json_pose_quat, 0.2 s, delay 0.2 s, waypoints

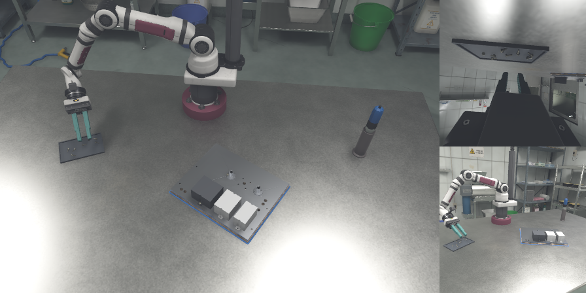R 254 -376 52, 81 35 -46, -40 92 0, 21. Camera 1034 167 965, -65 -7 -76, -10 99 0
{"arm": {"position": [0.254, -0.376, 0.052], "rotation": [0.507, -0.174, 0.838, 0.103], "gripper": 0.021}}

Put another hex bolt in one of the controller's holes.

{"arm": {"position": [0.253, -0.388, 0.049], "rotation": [0.536, -0.007, 0.844, 0.000], "gripper": 0.013}}
